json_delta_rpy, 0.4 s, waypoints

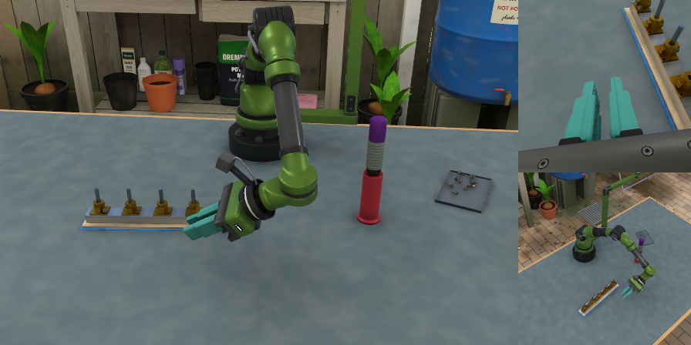R 475 -68 78, -13 -84 -53, -98 2 20, 15. Camera 1293 145 668, -86 -10 -50, -11 99 -1

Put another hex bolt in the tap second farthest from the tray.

{"arm": {"position": {"x": 13.3, "y": 122.8, "z": -0.3}, "rotation": {"roll": 13.5, "pitch": 5.6, "yaw": 21.1}}}
